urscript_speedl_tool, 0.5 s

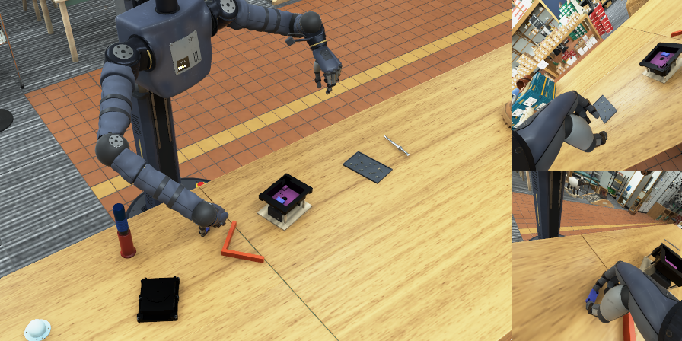R -164 1400 1275, -19 98 8, 38 0 93, 12, tips 16 25 124, 16 61 125, 7 44 70, -10 40 62, -21 39 56. L 225 1154 1693, 1 100 0, -58 0 82, 16, tips 15 -25 125, 15 -69 125, 7 -43 74, -10 -40 66, -22 -39 59. Base. Camera 1415, 0 67 74, 100 1 0

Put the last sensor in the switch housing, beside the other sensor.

speedl(in_tool([0.003, 0.000, -0.016, 0.00, 0.00, 0.00]), a=5) # right
rq_move(255) # right
set_thumb([0.000, -0.012, 0.003]) # right
set_index([-0.001, 0.010, 0.004]) # right
set_middle([0.000, 0.001, -0.009]) # right
set_ring([0.000, 0.001, -0.006]) # right
set_little([-0.001, 0.002, -0.008]) # right
speedl(in_tool([0.000, 0.000, 0.000, 0.00, 0.00, 0.00]), a=5) # left
rq_move(212) # left
set_thumb([0.000, 0.000, 0.000]) # left
set_index([0.000, 0.000, 0.000]) # left
set_middle([0.000, 0.000, 0.000]) # left
set_ring([0.000, 0.000, 0.000]) # left
set_little([0.000, 0.000, 0.000]) # left
set_base([0.000, 0.000, 0.000])
